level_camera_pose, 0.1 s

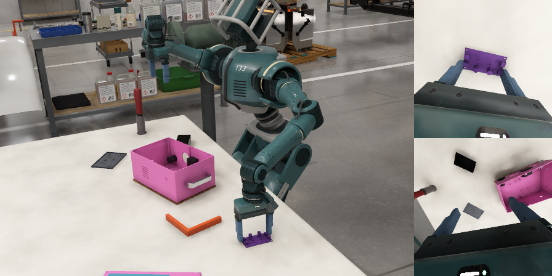R -211 476 1844, 1 100 0, 51 0 -86, 110. L 104 816 1228, 0 100 -1, -94 0 -33, 84. Base. Camera 833, -2 38 93, 100 5 0
R447619711501600500551500414110 L526704557500600499406500467084 B500500500

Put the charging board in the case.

L526703557500600499406500467074
